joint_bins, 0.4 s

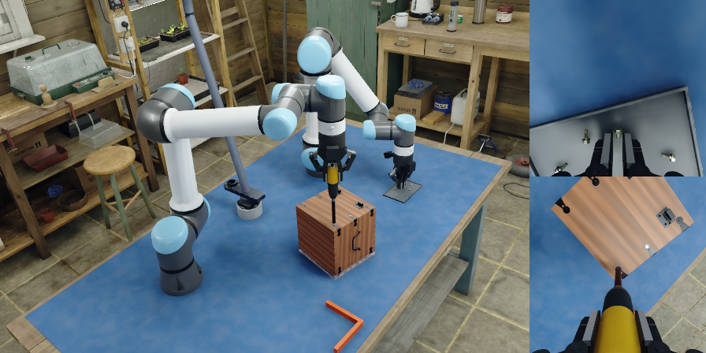R joints 24 3 81 83 90 77, 470 -92 392, 0 -1 -100, 80 60 -1, 29. L joints -28 1 143 145 90 -46, 418 463 28, -1 0 -100, 31 95 0, 8. Camera 1166 -1089 1183, -59 60 -54, 75 65 -10

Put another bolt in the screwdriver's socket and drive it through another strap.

128 128 128 128 128 128 58 128 127 128 127 128 128 9
